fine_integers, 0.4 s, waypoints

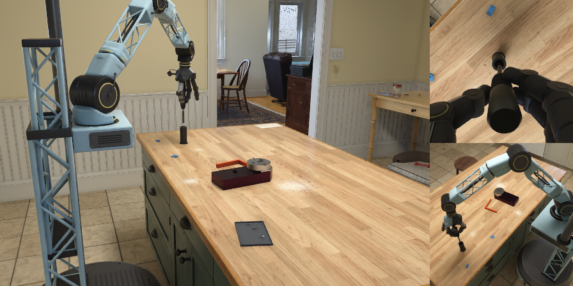R 557 582 1009, -1 5 -100, 68 73 3, 20, tips 0 -23 175, 30 11 177, 0 20 178, -30 95 176. Camera -14 -1526 1362, 32 91 -26, 94 -33 0
55721,58239,100898,-11369,-29010,-712,1964,0,-2264,17496,3034,1063,17737,0,2031,17750,-3034,9499,17583

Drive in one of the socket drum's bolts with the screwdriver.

55676,58192,101530,-11368,-28994,-692,505,0,-462,16752,3034,-481,17051,0,370,17158,-3034,9548,17549
